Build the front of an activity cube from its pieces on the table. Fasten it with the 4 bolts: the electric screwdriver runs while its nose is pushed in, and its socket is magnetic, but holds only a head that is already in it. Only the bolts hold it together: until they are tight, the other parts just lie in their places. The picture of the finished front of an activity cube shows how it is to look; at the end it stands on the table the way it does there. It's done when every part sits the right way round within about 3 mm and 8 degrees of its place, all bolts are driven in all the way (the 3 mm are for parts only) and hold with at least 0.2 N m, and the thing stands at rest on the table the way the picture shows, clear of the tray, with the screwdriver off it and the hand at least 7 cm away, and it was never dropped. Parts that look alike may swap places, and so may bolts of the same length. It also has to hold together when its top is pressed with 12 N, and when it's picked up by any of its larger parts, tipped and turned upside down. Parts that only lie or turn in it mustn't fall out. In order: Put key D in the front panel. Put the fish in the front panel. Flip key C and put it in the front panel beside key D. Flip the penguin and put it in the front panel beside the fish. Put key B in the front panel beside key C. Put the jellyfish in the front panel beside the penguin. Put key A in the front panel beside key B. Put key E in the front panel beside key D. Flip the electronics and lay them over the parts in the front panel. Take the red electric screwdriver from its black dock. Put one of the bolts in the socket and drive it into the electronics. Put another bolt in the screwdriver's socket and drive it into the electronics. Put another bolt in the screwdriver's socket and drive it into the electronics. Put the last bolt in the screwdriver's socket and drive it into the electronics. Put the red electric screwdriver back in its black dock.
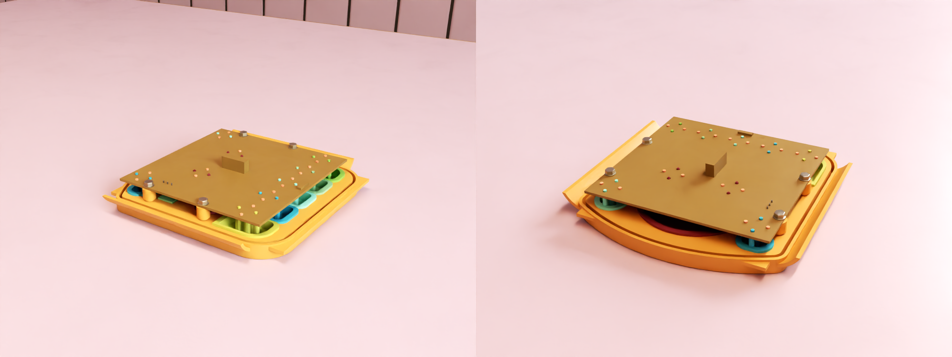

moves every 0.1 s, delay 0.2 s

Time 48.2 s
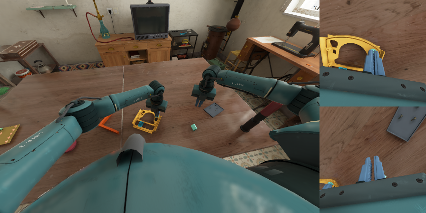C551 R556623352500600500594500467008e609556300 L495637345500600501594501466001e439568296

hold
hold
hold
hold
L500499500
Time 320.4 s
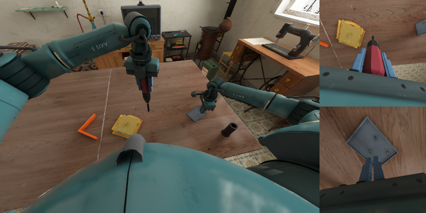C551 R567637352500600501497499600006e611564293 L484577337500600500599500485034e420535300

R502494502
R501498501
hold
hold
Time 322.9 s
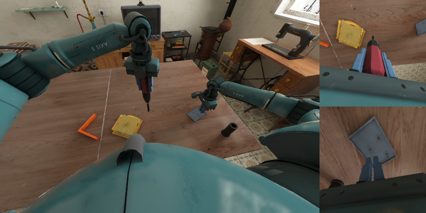C551 R566638352500600500477500597006e610564294 L484577337500600500599500485034e420535299

hold
hold
hold
hold
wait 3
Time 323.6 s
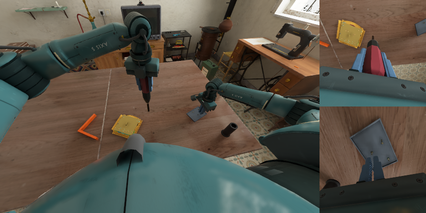C551 R566639351500600500470500595006e610564294 L484577337500600500599500485034e420535300

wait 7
R500501500
R499503500
R499505499500501500500
R500505499
R500505500
R500506500
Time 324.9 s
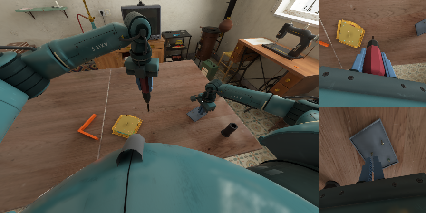C551 R565641351500600500471500596006e610565294 L484577337500600500599500485034e420535299

R500506500
R500505500
R500505500
R500504499
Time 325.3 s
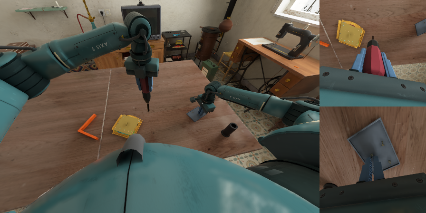C551 R565643351500600500471500596006e609566294 L484577337500600500599500485034e420535299

R500503499
R500503500
hold
R500500500
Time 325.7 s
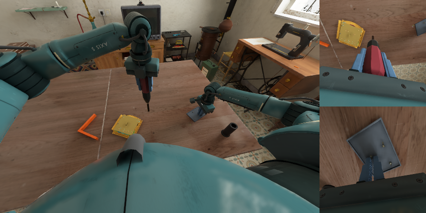C551 R565645351500600500471500596006e609567294 L484577337500600500599500485034e421535300

hold
hold
hold
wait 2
R501500500500500500494
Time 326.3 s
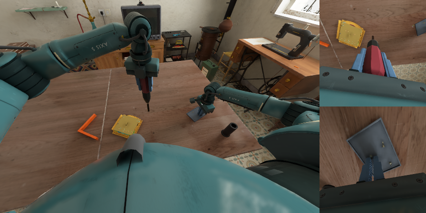C551 R565645351500600500471500596006e609567294 L484577337500600500599500485034e420535300

hold
hold
hold
hold
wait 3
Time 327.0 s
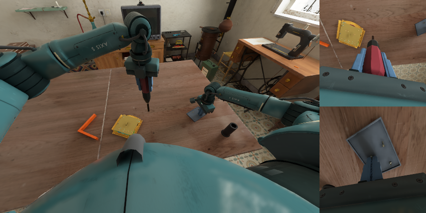C551 R566645351500600500471500596002e609567294 L484577337500600500599500485034e420535300

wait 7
R499498500 L500499500
R499492499 L500501500
R495484499500501502500 L500502500
R484479497500502508500
R471478495499503514500
R458483492498504521500
